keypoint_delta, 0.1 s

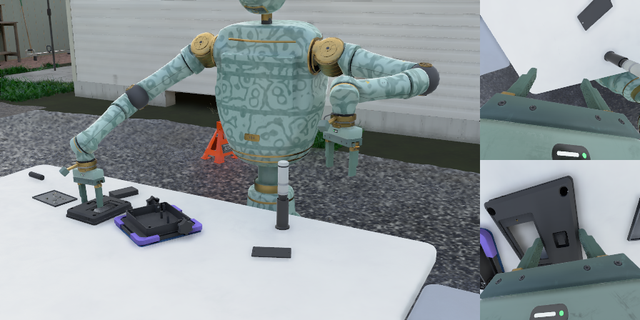R -522 710 1841, 6 100 -4, -82 7 57, 70. L 278 478 1500, -1 100 0, -50 0 87, 87. Base. Camera 742, 0 29 96, 100 1 0

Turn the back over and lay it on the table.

R500500500512498492489500508 L500500500 B500500500
